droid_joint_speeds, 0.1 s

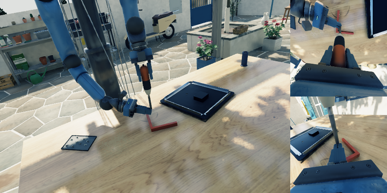R joints -17 -2 63 108 -34 59, 494 34 834, 62 74 -25, 77 -64 0, 2. L joints -23 12 111 -1 -106 0, 509 39 1021, 28 -10 -95, 38 93 1, 39. Torso joints 776. Base. Camera 1183 -272 1342, -80 35 -49, 47 87 -16

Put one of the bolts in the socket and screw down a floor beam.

[0.03, 0.21, -0.65, 0.94, -0.54, -1.02, 0.96, 0.01, 0.00, -0.01, 0.00, 0.01, -0.01, 0.69, 0.000, 0.000, 0.000, 0.00]
